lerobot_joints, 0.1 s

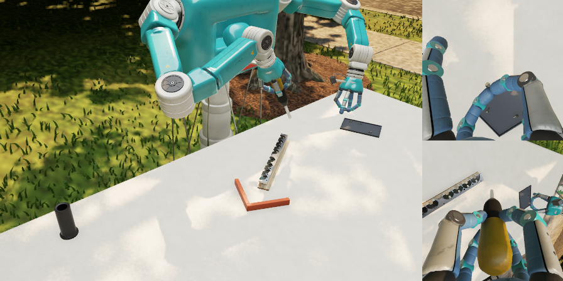R joints 56 38 -50 128 74 -78 42, 325 -25 253, 2 54 -84, 65 63 42, 26, tips 0 -19 123, 21 0 122, 0 20 123, -19 0 123. L joints 44 73 -65 111 -98 52 -119, 407 295 96, 12 -34 -93, -95 -30 -1, 0, tips 0 5 110, 77 0 121, 0 -6 111, -78 0 121. Torso joints 493. Base. Camera 1002 -911 734, -64 56 -53, 66 75 0
{"right_j1.pos": 55.5, "right_j2.pos": 38.2, "right_j3.pos": -50.2, "right_j4.pos": 128.3, "right_j5.pos": 74.2, "right_j6.pos": -78.2, "right_j7.pos": 41.5, "right_grip.pos": 21, "right_thumb_x.pos": 0.0, "right_thumb_y.pos": -19.3, "right_thumb_z.pos": 123.1, "right_index_x.pos": 20.8, "right_index_y.pos": 0.0, "right_index_z.pos": 122.4, "right_middle_x.pos": 0.0, "right_middle_y.pos": 20.5, "right_middle_z.pos": 123.1, "right_ring_x.pos": -19.2, "right_ring_y.pos": 0.0, "right_ring_z.pos": 122.6, "left_j1.pos": 43.6, "left_j2.pos": 72.5, "left_j3.pos": -65.1, "left_j4.pos": 110.7, "left_j5.pos": -97.9, "left_j6.pos": 52.1, "left_j7.pos": -118.6, "left_grip.pos": 0, "left_thumb_x.pos": 0.0, "left_thumb_y.pos": 5.5, "left_thumb_z.pos": 110.1, "left_index_x.pos": 76.7, "left_index_y.pos": 0.0, "left_index_z.pos": 120.6, "left_middle_x.pos": 0.0, "left_middle_y.pos": -5.8, "left_middle_z.pos": 110.8, "left_ring_x.pos": -77.7, "left_ring_y.pos": 0.0, "left_ring_z.pos": 120.9, "t1.pos": 493.5, "forward.pos": 0.0, "left.pos": 0.0, "turn_left.pos": 0.0}

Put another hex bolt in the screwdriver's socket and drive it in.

{"right_j1.pos": 48.3, "right_j2.pos": 39.2, "right_j3.pos": -47.5, "right_j4.pos": 131.2, "right_j5.pos": 71.6, "right_j6.pos": -72.3, "right_j7.pos": 47.5, "right_grip.pos": 9, "right_thumb_x.pos": -1.0, "right_thumb_y.pos": 4.7, "right_thumb_z.pos": 108.5, "right_index_x.pos": -9.2, "right_index_y.pos": 1.0, "right_index_z.pos": 103.4, "right_middle_x.pos": -5.0, "right_middle_y.pos": -14.5, "right_middle_z.pos": 99.1, "right_ring_x.pos": 13.8, "right_ring_y.pos": 1.0, "right_ring_z.pos": 99.6, "left_j1.pos": 39.6, "left_j2.pos": 72.1, "left_j3.pos": -64.1, "left_j4.pos": 116.2, "left_j5.pos": -99.5, "left_j6.pos": 45.6, "left_j7.pos": -116.3, "left_grip.pos": 0, "left_thumb_x.pos": 0.0, "left_thumb_y.pos": 2.7, "left_thumb_z.pos": 108.1, "left_index_x.pos": 76.8, "left_index_y.pos": 0.0, "left_index_z.pos": 120.5, "left_middle_x.pos": 0.0, "left_middle_y.pos": -1.0, "left_middle_z.pos": 107.6, "left_ring_x.pos": -77.4, "left_ring_y.pos": 0.0, "left_ring_z.pos": 121.1, "t1.pos": 493.6, "forward.pos": -0.1, "left.pos": 0.0, "turn_left.pos": 0.0}
